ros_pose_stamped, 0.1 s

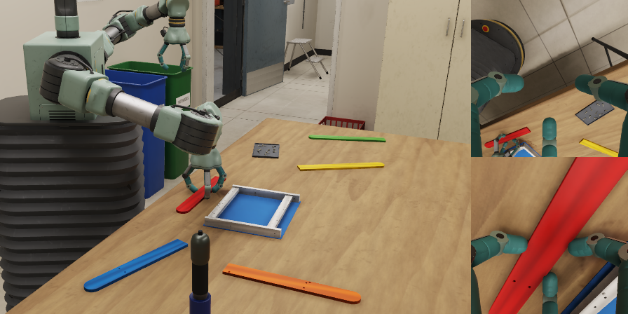R 407 -85 764, 0 0 -100, 88 -47 0, 48, tips 0 -35 136, 26 16 136, -26 16 136. L 329 428 1049, 0 0 -100, 45 89 0, 64, tips 0 40 142, 35 -20 142, -35 -20 142. Base. Camera 322 -1583 1421, 11 93 -34, 99 -11 2
right_pose: {position: {x: 0.4073, y: -0.0850, z: 0.7638}, orientation: {x: -0.858, y: -0.513, z: -0.001, w: 0.002}}
right_gripper: {position: 0.0477}
right_thumb: {thumb_x: 0.0000, thumb_y: -0.0349, thumb_z: 0.1362}
right_index: {index_x: 0.0257, index_y: 0.0159, index_z: 0.1356}
right_middle: {middle_x: -0.0260, middle_y: 0.0159, middle_z: 0.1358}
left_pose: {position: {x: 0.3287, y: 0.4283, z: 1.0494}, orientation: {x: -0.230, y: -0.973, z: 0.000, w: 0.002}}
left_gripper: {position: 0.0639}
left_thumb: {thumb_x: 0.0000, thumb_y: 0.0400, thumb_z: 0.1416}
left_index: {index_x: 0.0345, index_y: -0.0202, index_z: 0.1418}
left_middle: {middle_x: -0.0345, middle_y: -0.0200, middle_z: 0.1423}
base: {forward: 0.0000, left: 0.0000, turn_left: 0.000}

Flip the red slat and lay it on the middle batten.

right_pose: {position: {x: 0.4079, y: -0.0858, z: 0.7617}, orientation: {x: -0.859, y: -0.513, z: -0.002, w: 0.000}}
right_gripper: {position: 0.0321}
right_thumb: {thumb_x: 0.0000, thumb_y: -0.0311, thumb_z: 0.1345}
right_index: {index_x: 0.0245, index_y: 0.0139, index_z: 0.1334}
right_middle: {middle_x: -0.0247, middle_y: 0.0139, middle_z: 0.1335}
left_pose: {position: {x: 0.3287, y: 0.4282, z: 1.0496}, orientation: {x: -0.230, y: -0.973, z: -0.001, w: 0.002}}
left_gripper: {position: 0.0635}
left_thumb: {thumb_x: 0.0000, thumb_y: 0.0397, thumb_z: 0.1414}
left_index: {index_x: 0.0345, index_y: -0.0203, index_z: 0.1418}
left_middle: {middle_x: -0.0341, middle_y: -0.0196, middle_z: 0.1418}
